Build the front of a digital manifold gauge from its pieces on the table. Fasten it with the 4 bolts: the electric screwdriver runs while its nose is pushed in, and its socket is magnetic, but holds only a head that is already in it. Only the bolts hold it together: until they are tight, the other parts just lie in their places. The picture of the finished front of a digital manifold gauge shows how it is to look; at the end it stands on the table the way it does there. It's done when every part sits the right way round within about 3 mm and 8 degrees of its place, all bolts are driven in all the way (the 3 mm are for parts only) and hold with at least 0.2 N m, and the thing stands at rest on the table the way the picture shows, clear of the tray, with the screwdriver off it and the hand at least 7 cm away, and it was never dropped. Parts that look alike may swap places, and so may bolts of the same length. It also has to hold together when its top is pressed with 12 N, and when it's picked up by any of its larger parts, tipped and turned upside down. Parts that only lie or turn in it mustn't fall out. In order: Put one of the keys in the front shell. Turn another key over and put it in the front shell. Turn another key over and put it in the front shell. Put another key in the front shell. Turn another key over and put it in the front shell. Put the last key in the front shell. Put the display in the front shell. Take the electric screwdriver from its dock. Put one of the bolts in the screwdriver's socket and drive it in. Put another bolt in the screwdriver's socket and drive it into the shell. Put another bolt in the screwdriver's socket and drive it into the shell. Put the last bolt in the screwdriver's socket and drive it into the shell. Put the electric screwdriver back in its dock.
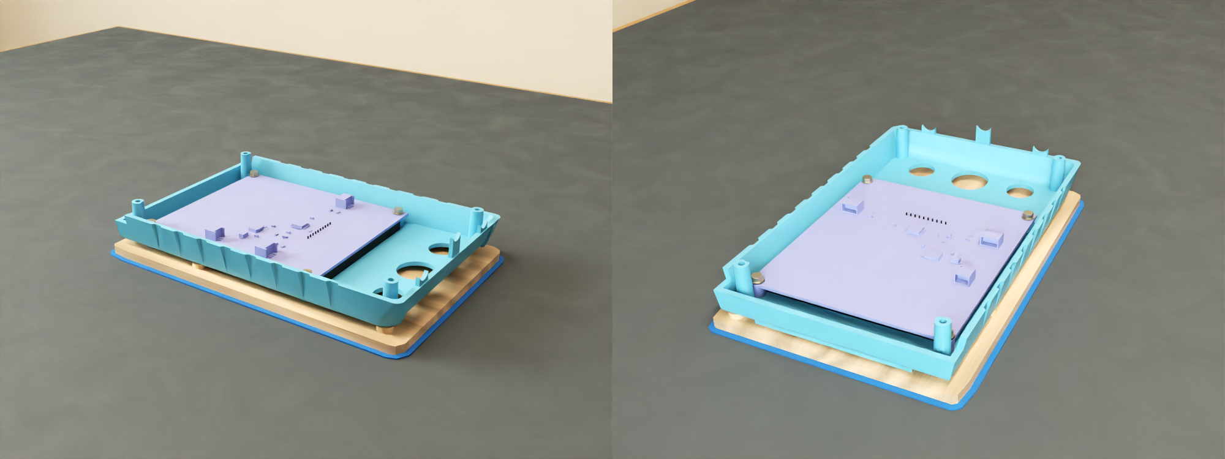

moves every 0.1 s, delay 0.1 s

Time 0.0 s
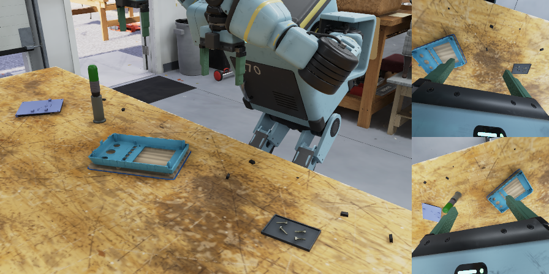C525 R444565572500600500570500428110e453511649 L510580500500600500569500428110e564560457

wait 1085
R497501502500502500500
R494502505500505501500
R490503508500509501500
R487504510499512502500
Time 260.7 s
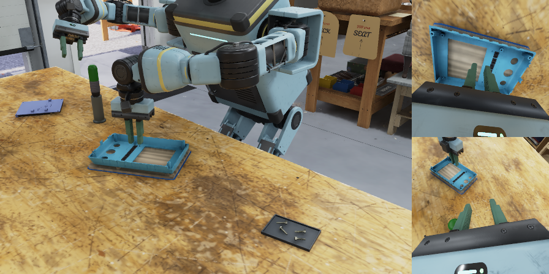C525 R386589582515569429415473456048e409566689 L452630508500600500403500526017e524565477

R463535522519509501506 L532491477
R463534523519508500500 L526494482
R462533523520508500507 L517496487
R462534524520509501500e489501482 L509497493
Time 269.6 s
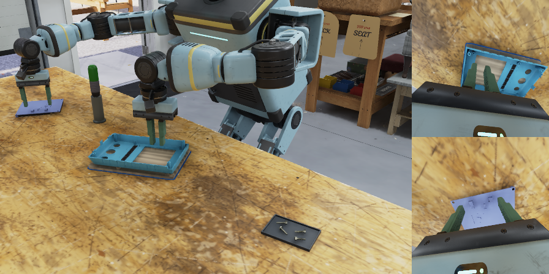C525 R340639611500600500402500481072e397575662 L465626498500600500403500526017e537563471

R500504499
R500505498
R500505498501499500500
R500505499
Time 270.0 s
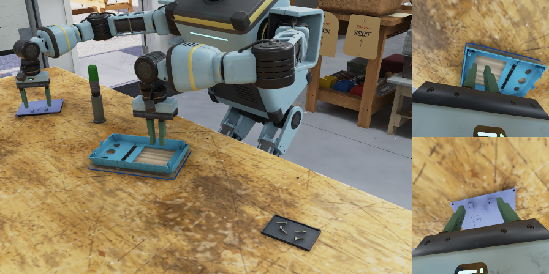C525 R340641610500600500402500480072e397575661 L465626498500600500403500526017e537563471

R501506499
R500506500
R500505500
R500505500
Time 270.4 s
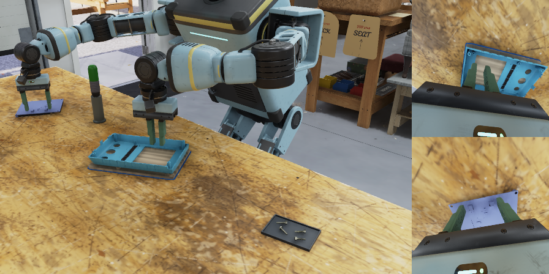C525 R340643610500600501402500480072e397576661 L465626498500600500403500526017e537563471

R500505500
R499505500
R500505500
R500505500
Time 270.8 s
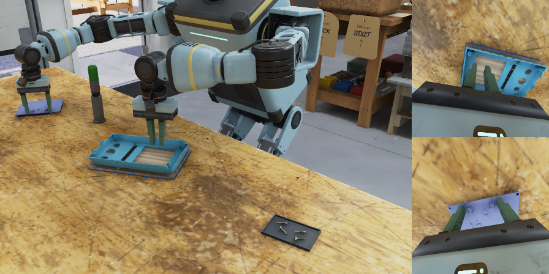C525 R340646610500600500402500480072e397577660 L465626498500600500403500526017e537563471

R500500500
hold
hold
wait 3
R500500500500500500460
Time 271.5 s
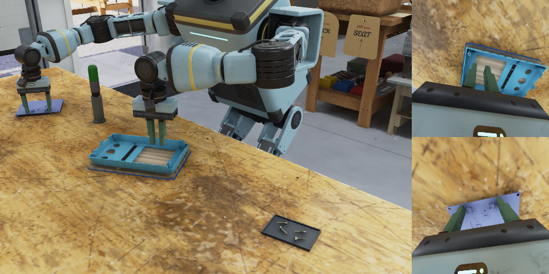C525 R340646610500600501402500480072e397577660 L465626498500600500403500526017e537563471

R500500500500500500460
R500500500500500500460
R500500500500500500490
R500500500500500500490
R500500500500500500490
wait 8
R500498500
R500492500
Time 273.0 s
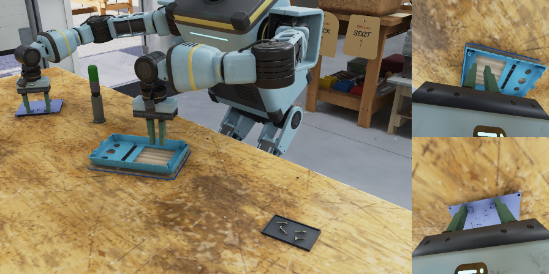C525 R340645610500600501402500480062e397577660 L465626498500600500403500526017e537563471

R500486500
R500483500500500500490
R500483500500500500490
R500485499500500500490
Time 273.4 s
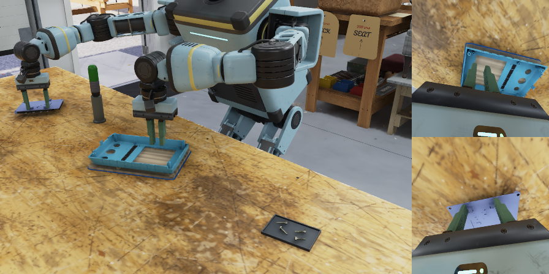C525 R340640610500600500402500480060e397575661 L465626498500600500403500526017e537563471

R500488500
R500493500
hold
R500499500
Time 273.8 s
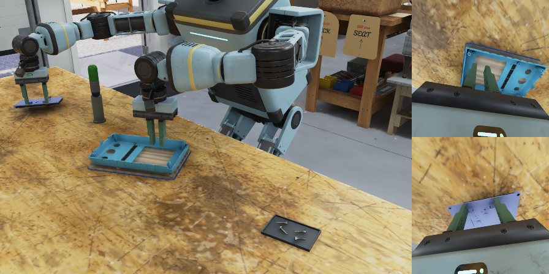C525 R340636610500600500402500480060e397574662 L465626498500600500403500526017e537563471

R500499500501500501500
hold
hold
hold
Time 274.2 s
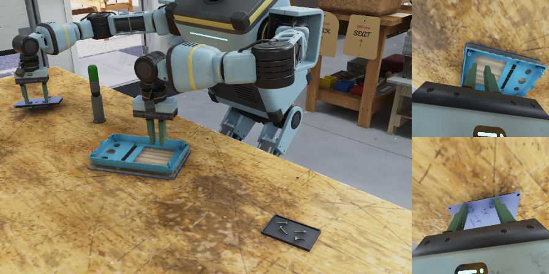C525 R340636610500600500402500480060e397574662 L465626498500600500403500526017e537563471

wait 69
R500499500502500500500
R500498500503500500500
R500498500504500501500
R500498500504500501500
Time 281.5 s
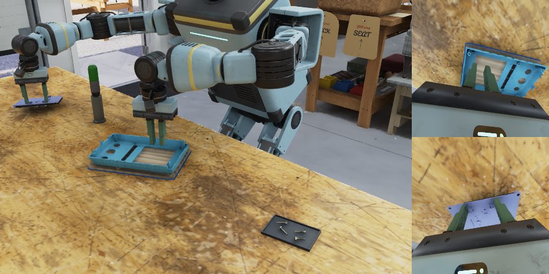C525 R340636610499600504402500480060e396574660 L465626498500600500403500526017e537563471

R501498500504500501500
R500498500505500501500
R500498500505500501500
R500498500504500501500
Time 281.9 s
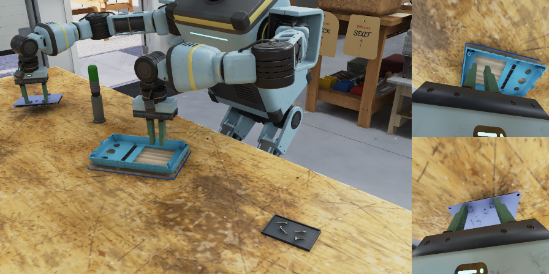C525 R340635610498599510402500480060e396574658 L465626498500600500403500526017e537563471

R500498500504500501500
R501498500504500501500
R500498500505500501500
R500498500505500501500
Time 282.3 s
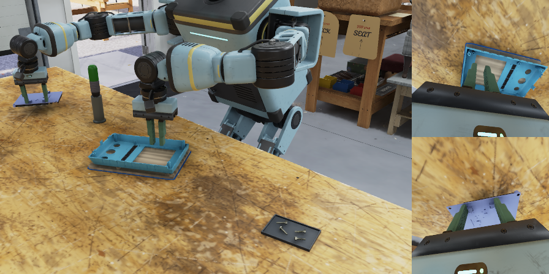C525 R340635610497599517402500480060e395574656 L465626498500600500403500526017e537563471

R500498500504500501500
R500498500504500501500
hold
hold
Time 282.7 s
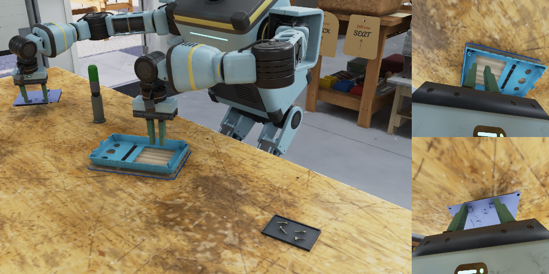C525 R340634610496598520402500480060e395574654 L465626498500600500403500526017e537563471

hold
R501499500
hold
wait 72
B498503500
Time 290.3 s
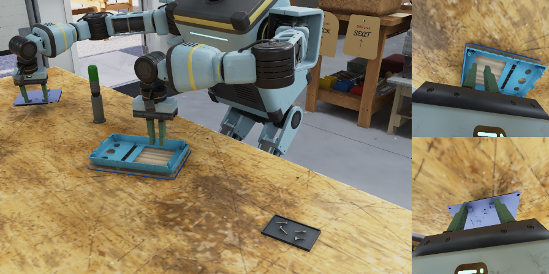C525 R340635610496598520402500480060e395574654 L465626498500600500403500526017e537563471

B495510500
B492518500
R502497499 B489524500
B486529500
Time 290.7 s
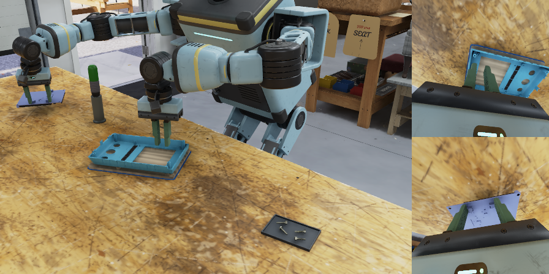C525 R347635607496598520402500480060e402574652 L472626496500600500403500526017e544563469

B485531500
B485531500
B486529500
B488524500
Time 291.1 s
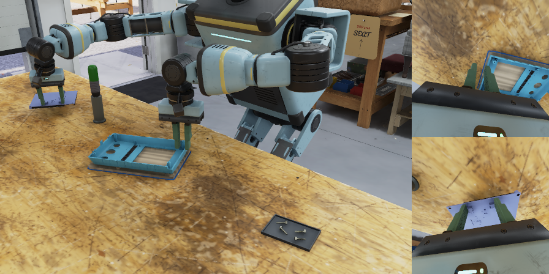C525 R361634602496598520402500480060e416574647 L486626490500600500403500526017e558563463

B491518500
R499500501501500500500 B495511500
hold
hold
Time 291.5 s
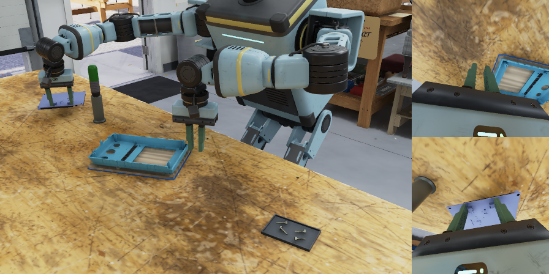C525 R367634600496598521402500480060e421574644 L492626488500600500403500526017e564563461

hold
hold
hold
hold
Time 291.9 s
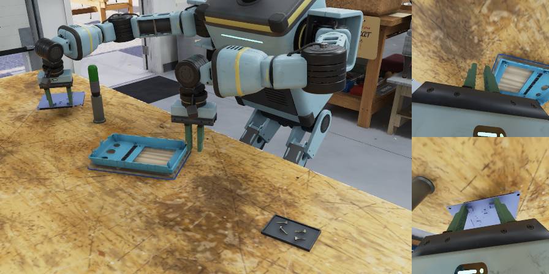C525 R366634600496598521402500480060e421574645 L492626489500600500403500526017e563563461

hold
hold
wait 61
R501499497501498500500 L503500497500498500500
R504497489501493500500 L509502491500492500500
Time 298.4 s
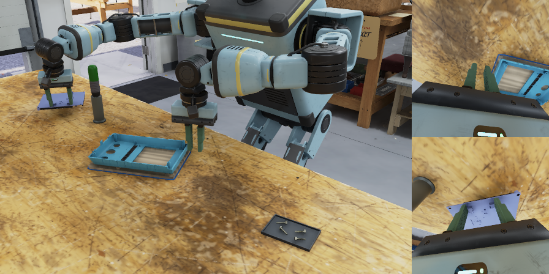C525 R366634600496598521402500479060e421574644 L492626488500600500403500525017e564563461

R508495480500488500500 L516503484500485500504
R511494472500484501500 L522505478500479500500
R512493467501480501500 L527506472500475500500
R514492462501476500500 L532507467500471500500
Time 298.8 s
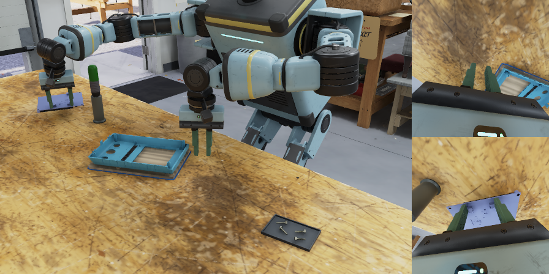C525 R370633589491598520410500457060e421573640 L501628479500600499400500495021e575564458

R517492459500474500500 L536507464500468500500
R517492459500474500500e499495482 L536507463500466500500e541500497
R516492460500475500500 L535506464500466500500
R516492461500474500500 L535506464500467500505
